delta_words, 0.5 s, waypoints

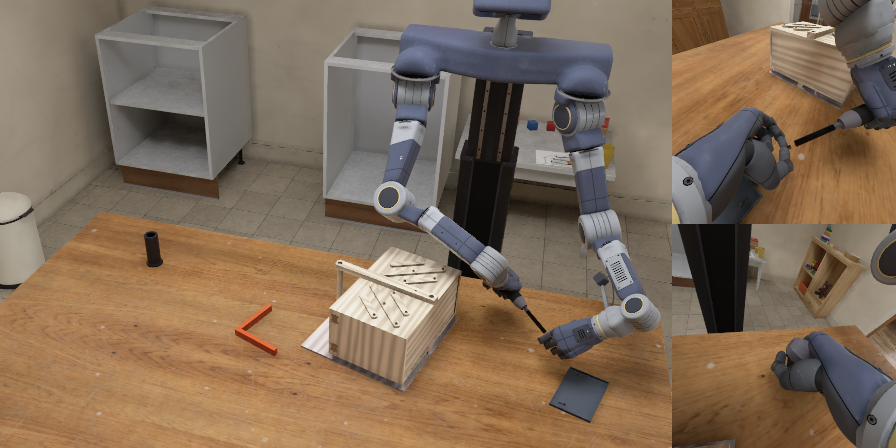R 434 1168 1509, -14 96 26, 81 -4 58, 0, tips 35 64 103, 20 39 67, 6 37 67, -9 33 63, -22 31 60. L 538 1163 1325, -25 78 58, 90 -4 43, 0, tips 18 -39 106, 20 -52 108, 6 -45 64, -10 -42 57, -21 -41 52. Base. Camera 1230, 1 53 85, 100 -2 0

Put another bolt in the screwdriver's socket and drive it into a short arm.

R up 1 tipaway 0t499500500i501507493m500507493r499510491l500508486 L left 3 up 5 away 6 tipaway 3 cw 8 tipright 4 open 1t500496498i500504498m500500500r500500500l500500500 B500500500
